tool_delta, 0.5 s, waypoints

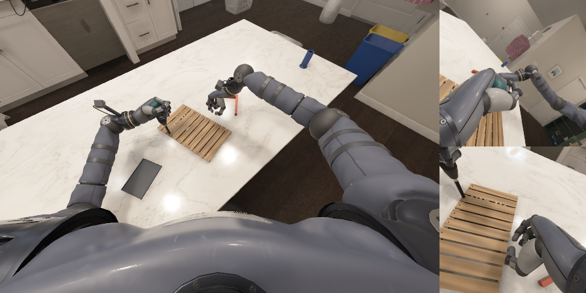R -25 533 451, -13 92 -37, -71 18 68, 4, tips 18 33 107, 18 61 108, 7 44 74, -10 41 66, -21 39 60. L -171 406 354, 95 -3 -31, -31 8 -95, 0, tips 36 -65 102, 19 -37 70, 5 -35 69, -9 -31 66, -22 -30 65. Base. Camera 599, 0 88 47, 100 0 0

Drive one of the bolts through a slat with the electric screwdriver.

R500501500500500500499t500500500i501500500m500500500r500500500l500500500 L495500501500501500500t498495497i500491485m499489488r499491484l499490479 B500500500
